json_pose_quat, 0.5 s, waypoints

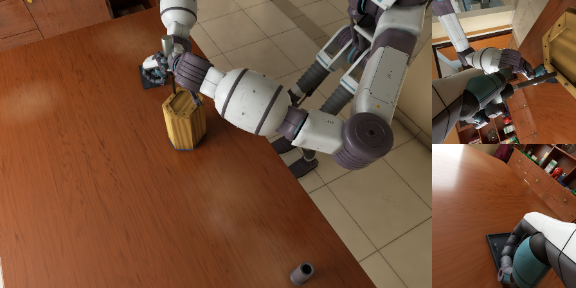R 728 -287 1, 2 -1 -100, 58 -81 2, 0, tips 24 50 133, 28 66 135, 9 54 83. L 787 -59 318, 65 -64 -40, 72 69 7, 0, tips 85 -117 98, 31 -42 86, 7 -41 71. Base. Camera 962 710 1008, -26 -49 -83, -89 46 1
{"right": {"position": [0.728, -0.287, 0.001], "rotation": [0.009, 0.952, 0.306, 0.005], "gripper": 0.000, "thumb": [0.024, 0.050, 0.133], "index": [0.028, 0.066, 0.135], "middle": [0.009, 0.054, 0.083]}, "left": {"position": [0.787, -0.059, 0.318], "rotation": [0.514, 0.346, 0.763, -0.186], "gripper": 0.000, "thumb": [0.085, -0.117, 0.098], "index": [0.031, -0.042, 0.086], "middle": [0.007, -0.041, 0.071]}, "base": [0.000, 0.000, 0.000]}

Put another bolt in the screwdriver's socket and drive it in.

{"right": {"position": [0.728, -0.288, 0.009], "rotation": [0.009, 0.952, 0.306, 0.004], "thumb": [0.024, 0.053, 0.132], "index": [0.028, 0.064, 0.134]}, "left": {"position": [0.787, -0.038, 0.321], "rotation": [0.540, 0.300, 0.745, -0.251], "thumb": [0.083, -0.118, 0.098], "index": [0.032, -0.043, 0.080], "middle": [0.007, -0.045, 0.070]}}
